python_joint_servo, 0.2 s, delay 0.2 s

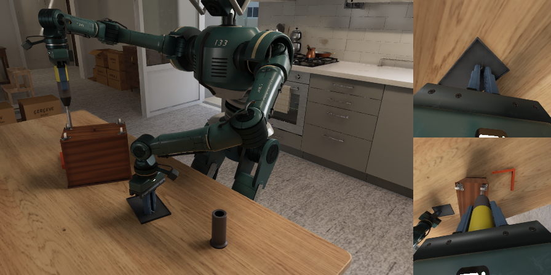R joints 105 41 -92 75 -81 101 44, 543 -272 346, 0 -1 -100, -17 -99 1, 37. L joints 63 27 -89 82 -113 76 -14, 473 120 15, -1 0 -100, 95 33 -1, 11. Torso joints 419. Base. Camera 881 823 577, -62 -68 -38, -74 67 1
right.servo_j([1.833, 0.720, -1.611, 1.301, -1.417, 1.755, 0.762])
right.gripper.move(0.037)
left.servo_j([1.096, 0.471, -1.549, 1.428, -1.964, 1.327, -0.239])
left.gripper.move(0.011)
torso.move(0.419)
base.move(0.000, 0.000, 0.000)

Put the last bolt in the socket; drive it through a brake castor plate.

right.servo_j([1.836, 0.721, -1.610, 1.303, -1.417, 1.756, 0.764])
right.gripper.move(0.001)
left.servo_j([1.110, 0.524, -1.541, 1.500, -1.957, 1.346, -0.223])
left.gripper.move(0.009)
